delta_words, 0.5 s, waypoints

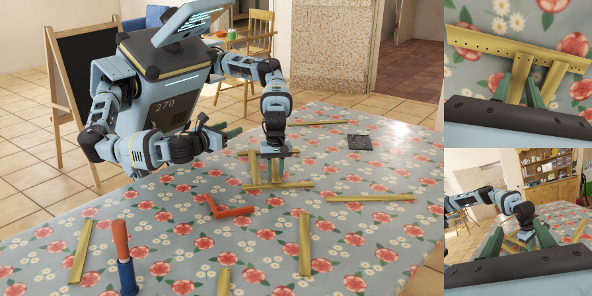R 7 541 1293, 71 0 70, 70 0 -71, 58. L 166 780 1419, 0 100 -1, -100 0 -2, 30. Base. Camera 810, -2 43 90, 100 4 0

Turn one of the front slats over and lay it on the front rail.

R tipaway 0 L down 6 tipaway 0 close 29 B500500500
